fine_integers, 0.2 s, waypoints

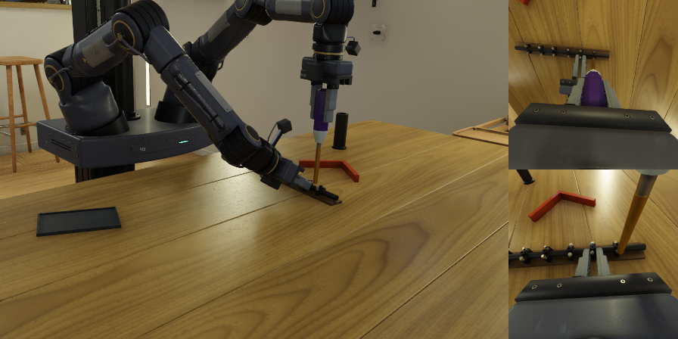R 602 83 24, 14 84 -53, 99 -16 0, 11. L 645 73 196, -1 -1 -100, 99 -16 -1, 31. Base. Camera 1265 -798 397, -65 70 -30, 72 69 5
60218,8311,2370,-17559,-14922,-9740,1095,64520,7331,19597,-23967,-20306,164,3122,0,0,0

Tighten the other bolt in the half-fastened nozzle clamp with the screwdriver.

60208,8305,2196,-17594,-14945,-9712,804,64521,7331,19696,-23973,-20327,162,0,6,5,1
